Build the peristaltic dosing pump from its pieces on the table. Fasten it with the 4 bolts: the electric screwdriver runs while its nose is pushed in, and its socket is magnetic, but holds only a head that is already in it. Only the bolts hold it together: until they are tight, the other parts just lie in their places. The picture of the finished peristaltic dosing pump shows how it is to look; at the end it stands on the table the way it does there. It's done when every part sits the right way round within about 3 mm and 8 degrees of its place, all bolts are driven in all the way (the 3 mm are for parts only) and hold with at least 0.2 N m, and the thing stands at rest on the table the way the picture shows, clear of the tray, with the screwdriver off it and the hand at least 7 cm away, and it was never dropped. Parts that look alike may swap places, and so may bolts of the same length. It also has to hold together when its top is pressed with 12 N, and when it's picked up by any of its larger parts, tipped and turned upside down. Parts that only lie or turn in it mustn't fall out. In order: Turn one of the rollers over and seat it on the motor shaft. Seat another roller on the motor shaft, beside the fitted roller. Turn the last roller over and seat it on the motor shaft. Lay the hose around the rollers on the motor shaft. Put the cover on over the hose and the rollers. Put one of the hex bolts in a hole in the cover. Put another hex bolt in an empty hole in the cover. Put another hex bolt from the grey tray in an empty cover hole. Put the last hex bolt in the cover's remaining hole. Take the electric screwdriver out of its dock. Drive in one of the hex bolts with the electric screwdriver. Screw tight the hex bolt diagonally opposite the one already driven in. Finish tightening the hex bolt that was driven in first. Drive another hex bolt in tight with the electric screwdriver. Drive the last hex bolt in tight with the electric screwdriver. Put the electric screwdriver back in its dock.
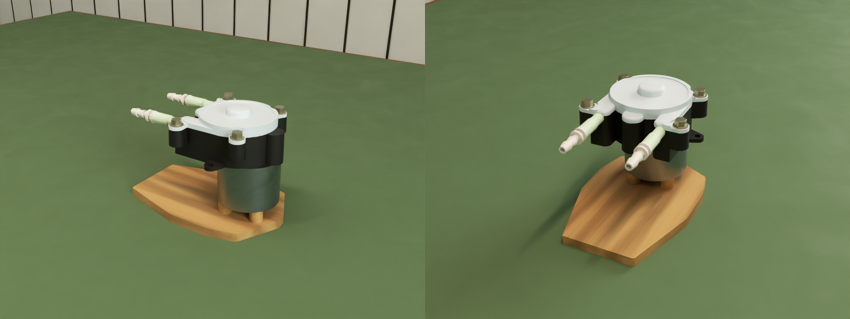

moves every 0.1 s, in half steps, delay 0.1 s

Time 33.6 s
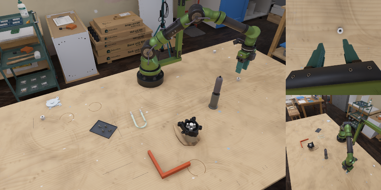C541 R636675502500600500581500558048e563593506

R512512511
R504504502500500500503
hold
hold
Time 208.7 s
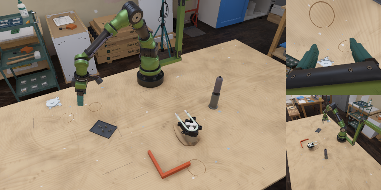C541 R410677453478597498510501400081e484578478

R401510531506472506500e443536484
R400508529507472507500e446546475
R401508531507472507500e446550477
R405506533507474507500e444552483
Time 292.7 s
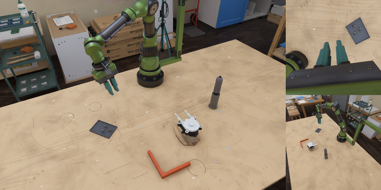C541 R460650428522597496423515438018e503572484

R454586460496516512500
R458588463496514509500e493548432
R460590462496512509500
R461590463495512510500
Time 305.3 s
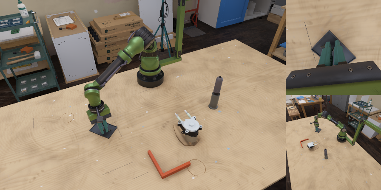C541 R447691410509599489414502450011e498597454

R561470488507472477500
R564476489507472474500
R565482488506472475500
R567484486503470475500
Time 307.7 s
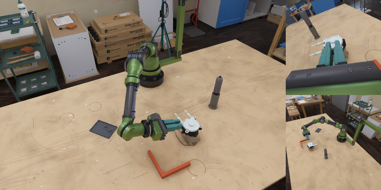C541 R533664393592521532531509405011e489617445

R536498494492496479500
R521508496495500489500
R511508498
hold
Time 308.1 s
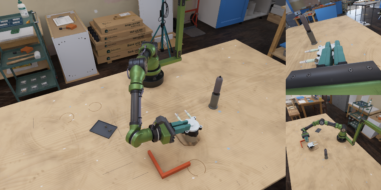C541 R540664392594510533533500406011e490624442

hold
hold
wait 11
R500504500
R499508503
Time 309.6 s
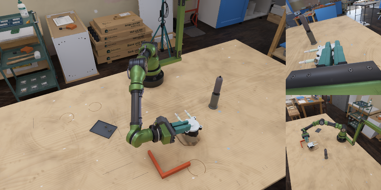C541 R541664392594510533533500406011e491624442

R499510503
R500510500
R500512500
R500510500
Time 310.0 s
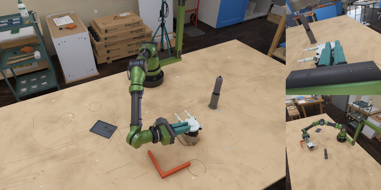C541 R540667392594510533533500406011e490625442

R500506500
R500504500
R500504500
R500504500
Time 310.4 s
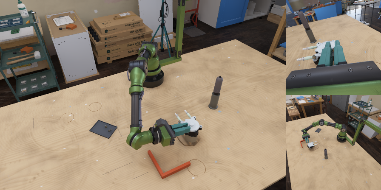C541 R540668392594510533533500406011e490626442

R500504500
R500504500
hold
hold
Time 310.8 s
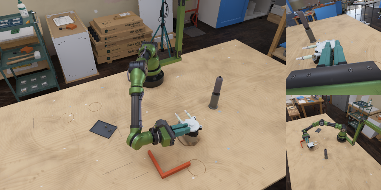C541 R540669392594510533533500406011e490626442

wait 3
R500502500
hold
R502502499500498500514
R502500499500500500504
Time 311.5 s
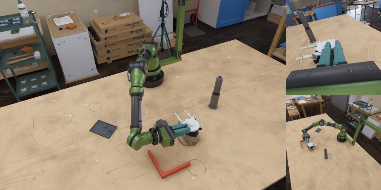C541 R540669392594510533533500406011e490627442

R497494499500500500515
R488480496
R484470493500500500525
R484468493
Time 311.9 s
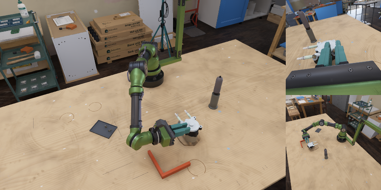C541 R540667392594510534534500406022e490627442

R486476497
R492488498
hold
hold
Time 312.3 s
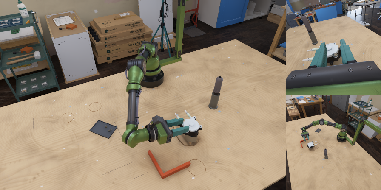C541 R537662391594510534534500406036e489625443

hold
hold
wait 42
R497498499
R492494503500500504500
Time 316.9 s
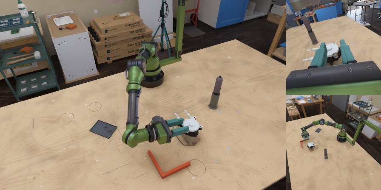C541 R537662391594510534534500406036e489625442

R484492505504502510503
R469498510509502518500
R453506515511504526500
R443510519513506532500
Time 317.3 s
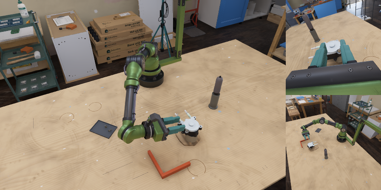C541 R532662392593518533532508406037e488621444

R438514522515506535493
R437516523516508537500
R437518523516510537492
R437518520515512535500
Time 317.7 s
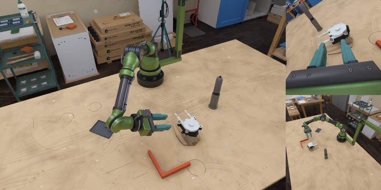C541 R518665397587539531522526406032e486611448

R437518520512512535500
R438518522513514536500
R440518521513516536497
R437516520511516536507
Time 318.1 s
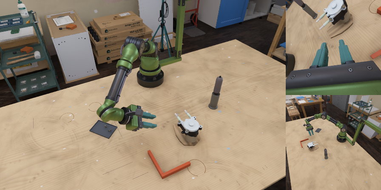C541 R504669402577558527502539408028e487604451

R437514520510516534500
R437516520510518534500
R437518520510520534500
R437516520507522533500
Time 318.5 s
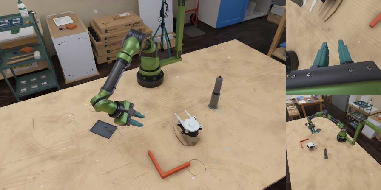C541 R490672406562575522479544413028e490598455

R437516520504522533496
R437516520504524533500e524484508
R436518521504524533495
R437518520503524531500
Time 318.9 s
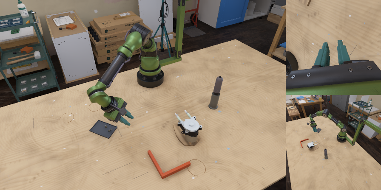C541 R476676411545588516453538420023e494594457

R437518520501526532500
R436516521499526532500
R434516520497526530497
R434516520497528530500
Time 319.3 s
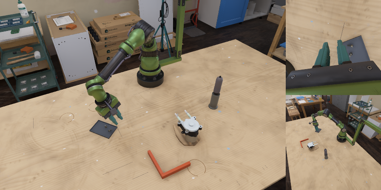C541 R462680415526596509431525432020e498591459

R437518520496528531500
R443518519494524528500
R450518517495522522500
R465522512496516517500
